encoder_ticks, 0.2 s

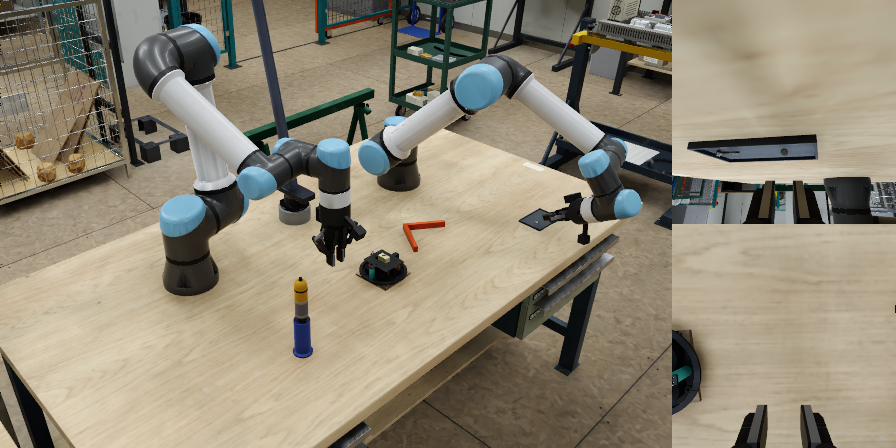R joints 13 -8 128 121 91 14, 404 -203 151, 2 0 -100, -2 -100 0, 24. L joints -14 47 71 65 112 -16, 593 512 55, -81 19 -56, -23 -97 0, 13. Camera 1393 -1133 1067, -62 59 -52, 68 73 0
2201,1953,3506,3427,3080,2211,24,1885,2584,2856,2792,3328,1864,13

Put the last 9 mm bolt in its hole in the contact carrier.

2202,1954,3504,3425,3082,2212,24,1877,2581,2872,2803,3320,1870,13
